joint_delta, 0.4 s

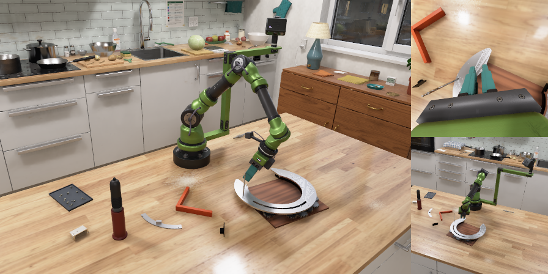R joints -40 37 -41 102 -14 84 -52, 345 16 82, -35 -25 -90, -42 91 -8, 15. Camera 1101 -796 747, -71 56 -42, 61 79 3

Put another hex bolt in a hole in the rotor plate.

R522429428558570481617497
